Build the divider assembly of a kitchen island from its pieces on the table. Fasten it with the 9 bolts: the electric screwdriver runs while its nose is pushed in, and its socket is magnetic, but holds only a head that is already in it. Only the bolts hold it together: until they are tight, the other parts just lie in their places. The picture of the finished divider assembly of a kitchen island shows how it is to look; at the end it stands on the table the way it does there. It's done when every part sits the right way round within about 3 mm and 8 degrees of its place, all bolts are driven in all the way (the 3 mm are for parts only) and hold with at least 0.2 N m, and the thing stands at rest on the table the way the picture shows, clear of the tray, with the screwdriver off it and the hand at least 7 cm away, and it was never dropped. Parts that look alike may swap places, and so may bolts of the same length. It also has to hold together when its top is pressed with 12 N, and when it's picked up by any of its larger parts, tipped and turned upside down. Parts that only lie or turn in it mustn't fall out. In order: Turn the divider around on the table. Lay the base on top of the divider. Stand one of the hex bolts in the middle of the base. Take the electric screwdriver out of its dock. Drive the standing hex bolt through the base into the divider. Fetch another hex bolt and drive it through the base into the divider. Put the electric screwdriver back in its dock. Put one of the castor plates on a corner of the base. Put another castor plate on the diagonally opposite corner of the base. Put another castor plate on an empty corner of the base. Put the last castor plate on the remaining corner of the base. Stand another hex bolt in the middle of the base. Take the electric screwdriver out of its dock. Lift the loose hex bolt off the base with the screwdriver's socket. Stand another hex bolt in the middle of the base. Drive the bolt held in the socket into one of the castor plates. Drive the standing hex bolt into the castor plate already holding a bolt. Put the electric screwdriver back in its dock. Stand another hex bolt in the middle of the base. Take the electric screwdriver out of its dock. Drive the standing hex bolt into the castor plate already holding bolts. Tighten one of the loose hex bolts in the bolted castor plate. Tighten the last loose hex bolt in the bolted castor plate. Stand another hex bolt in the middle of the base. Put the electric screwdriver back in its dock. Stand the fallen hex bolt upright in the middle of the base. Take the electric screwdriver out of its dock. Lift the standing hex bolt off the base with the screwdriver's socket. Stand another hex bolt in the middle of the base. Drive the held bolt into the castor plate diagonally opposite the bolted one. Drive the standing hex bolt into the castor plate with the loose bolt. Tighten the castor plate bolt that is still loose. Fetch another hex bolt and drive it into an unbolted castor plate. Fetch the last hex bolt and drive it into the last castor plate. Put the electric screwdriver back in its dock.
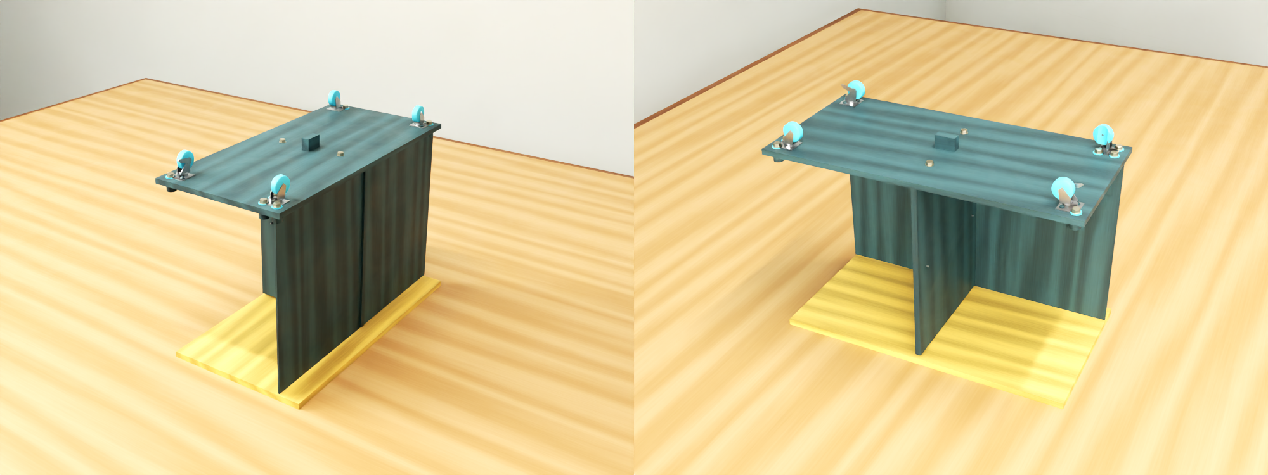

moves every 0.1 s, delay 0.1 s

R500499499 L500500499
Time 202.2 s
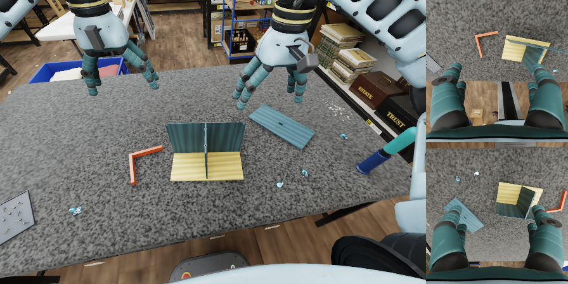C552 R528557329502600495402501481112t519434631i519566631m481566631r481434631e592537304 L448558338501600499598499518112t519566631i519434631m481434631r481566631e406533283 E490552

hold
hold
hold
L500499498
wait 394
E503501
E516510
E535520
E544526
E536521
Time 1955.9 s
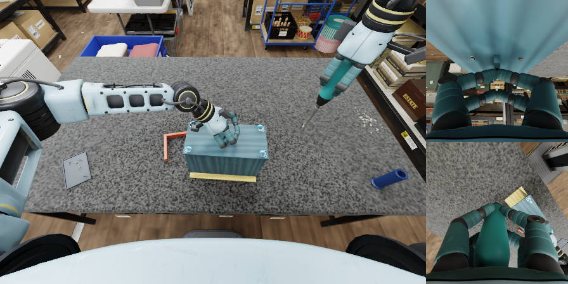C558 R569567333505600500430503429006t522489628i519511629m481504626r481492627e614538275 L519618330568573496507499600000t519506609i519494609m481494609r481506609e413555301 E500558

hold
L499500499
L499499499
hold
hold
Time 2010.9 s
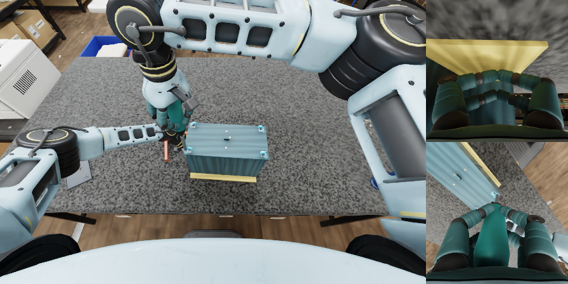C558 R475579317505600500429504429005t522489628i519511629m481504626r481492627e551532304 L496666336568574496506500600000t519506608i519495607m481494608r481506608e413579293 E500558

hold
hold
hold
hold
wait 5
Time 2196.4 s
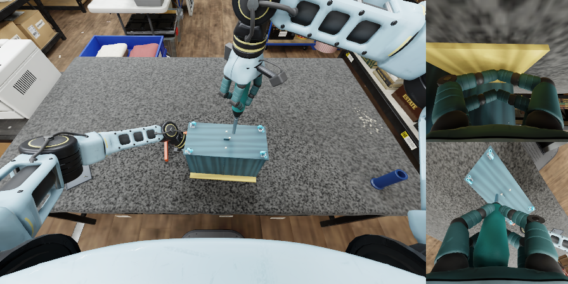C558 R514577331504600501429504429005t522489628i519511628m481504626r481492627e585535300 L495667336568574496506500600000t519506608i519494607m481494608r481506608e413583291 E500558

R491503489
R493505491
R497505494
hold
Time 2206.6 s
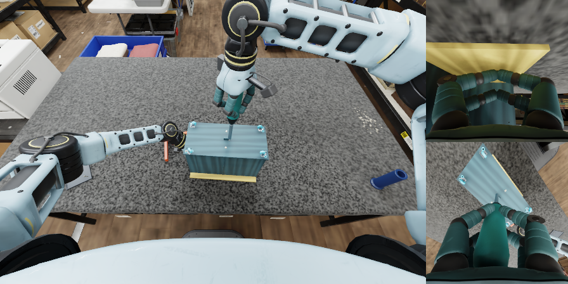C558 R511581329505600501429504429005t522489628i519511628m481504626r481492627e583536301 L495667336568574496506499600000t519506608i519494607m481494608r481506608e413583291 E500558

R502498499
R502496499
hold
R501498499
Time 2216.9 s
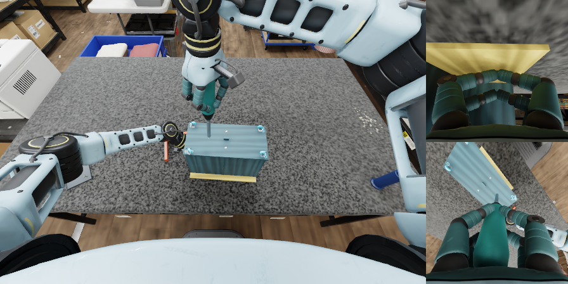C558 R493572325505600501429504429005t522489628i519511628m481504626r481492627e567531303 L495667336567574496506500600000t519506608i519494607m481494608r481506608e412583290 E500558

R457499486
R460501487
R468502490
R478501493
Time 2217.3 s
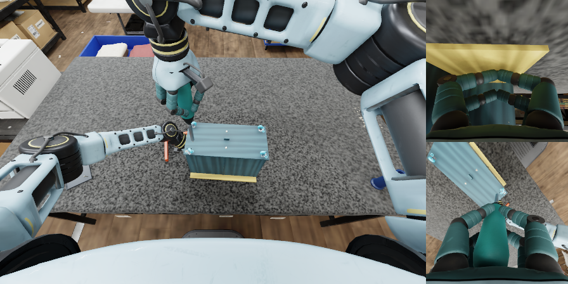C558 R480572321505600501429505429005t522489628i519511628m481504626r481492627e556530304 L496667336568574496506500600000t519506608i519494607m481494608r481506608e413583291 E500558

R488500495
hold
hold
hold
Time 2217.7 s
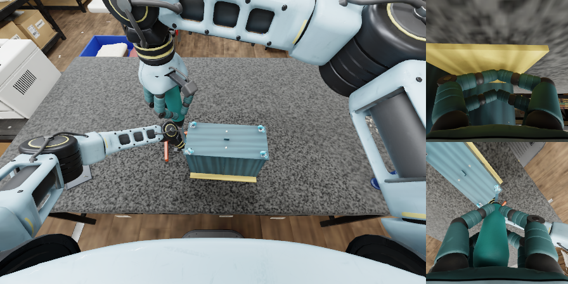C558 R475573320505600501429504429005t522489628i519511628m481504626r481492627e550530303 L496667336568574496506500600000t519506608i519494607m481494608r481506608e413583291 E500558

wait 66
R503500499
R507504498
R510508498500500501500
R509511498
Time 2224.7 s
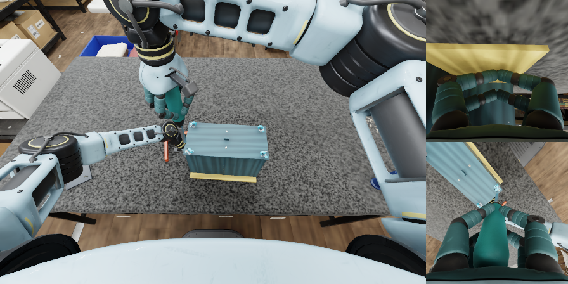C558 R476573320505600501429504429005t522489628i519511628m481504626r481492627e551530304 L496667336568574496506500600000t519506608i519494607m481494608r481506608e413583291 E500558

R507512498
R504512497
R502509497
hold
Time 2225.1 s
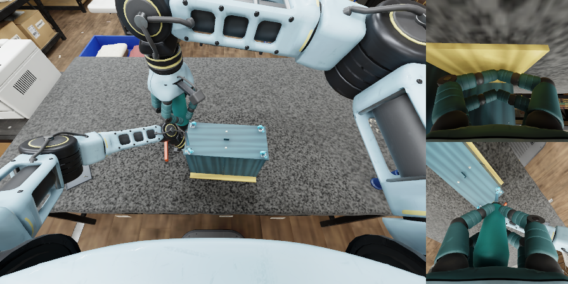C558 R478577320504600501429504429005t522489628i519511628m481504626r481492627e554532304 L495667336568574496506500600000t519506608i519494607m481494608r481506608e413583291 E500558

R501502498
hold
hold
hold
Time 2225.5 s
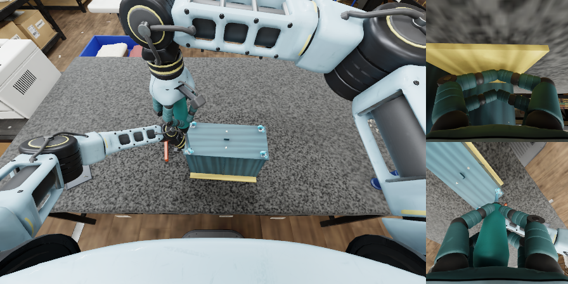C558 R478579319504600501429504429005t522489628i519511628m481504626r481492627e554533305 L495667336568574496506500600000t519506608i519494607m481494608r481506608e413583291 E500558

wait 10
R502499499
R502500499
hold
R501500498
hold
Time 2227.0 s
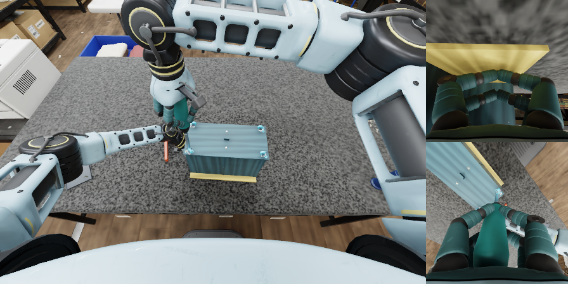C558 R478580319504600501429504429005t522489628i519511628m481504626r481492627e554533305 L495667336568574496506500600000t519506608i519494607m481494608r481506608e413583291 E500558

hold
hold
R501499499
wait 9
R501497498
hold
hold
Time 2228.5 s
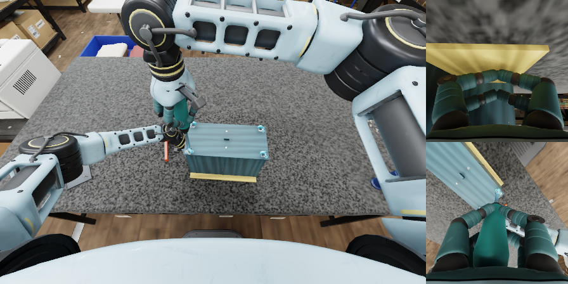C558 R478580319504600501429504429005t522489628i519511628m481504626r481492627e554533305 L495667336568574496506500600000t519506608i519494607m481494608r481506608e413583291 E500558

hold
hold
hold
hold
hold
hold
hold
hold
hold
hold
R501499499
hold
hold
R501499499
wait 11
R500499498
hold
R501500499
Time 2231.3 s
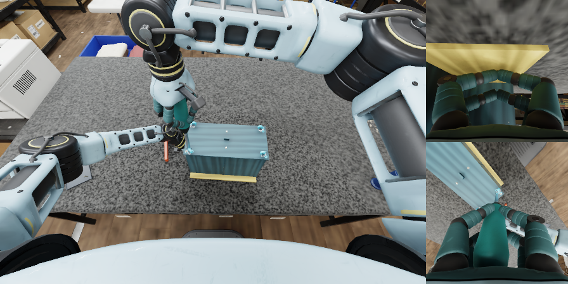C558 R478580319504600501429504429005t522489628i519511628m481504626r481492627e554533305 L495667336568574496506500600000t519506608i519494607m481494608r481506608e413583291 E500558

R501500499
hold
hold
hold
hold
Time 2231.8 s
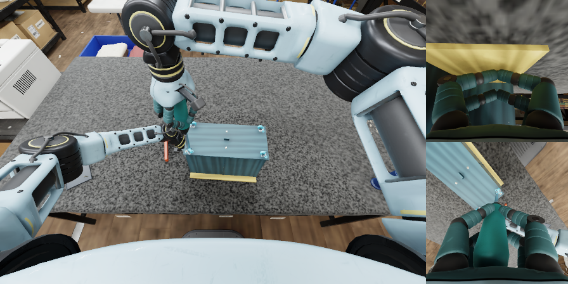C558 R478581319504600501429504429005t522489628i519511628m481504626r481492627e554533305 L495667336568574496506500600000t519506608i519494607m481494608r481506608e413583291 E500558

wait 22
R501499499
hold
hold
hold
hold
hold
hold
hold
hold
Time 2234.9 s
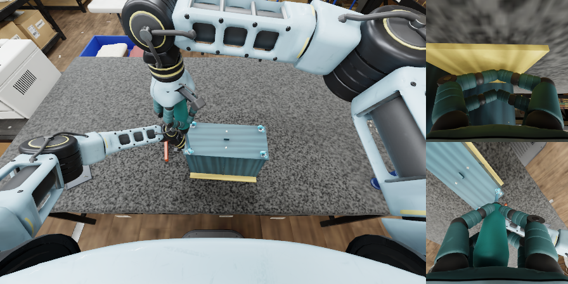C558 R478581320504600501429504429005t522489628i519511628m481504626r481492627e554533305 L495667336568574496506500600000t519506608i519494607m481494608r481506608e413583291 E500558

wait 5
R501500498
hold
hold
hold
hold
